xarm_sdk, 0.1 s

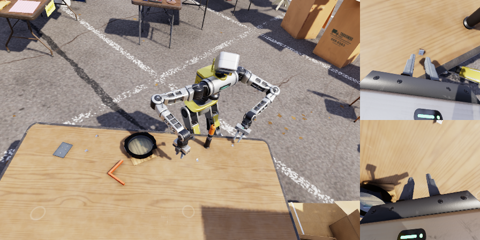R 283 -509 101, 0 0 -100, 98 17 0, 32. L 383 -23 43, 16 -55 -82, -96 -29 0, 26. Base. Camera 894 -1170 1396, -49 48 -73, 60 79 12
right.set_servo_cartesian([282.9, -509.3, 101.4, -179.7, 0.0, 100.1])
right.set_gripper_position(247)
left.set_servo_cartesian([382.9, -22.8, 42.7, 179.8, -35.2, -73.1])
left.set_gripper_position(198)
base.move(0.0, 0.0, 0.0)

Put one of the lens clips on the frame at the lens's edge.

right.set_servo_cartesian([305.5, -459.8, 101.4, -180.2, -0.2, 118.6])
right.set_gripper_position(208)
left.set_servo_cartesian([382.9, -22.8, 42.2, 179.9, -35.2, -73.3])
base.move(-0.1, 0.0, 0.0)
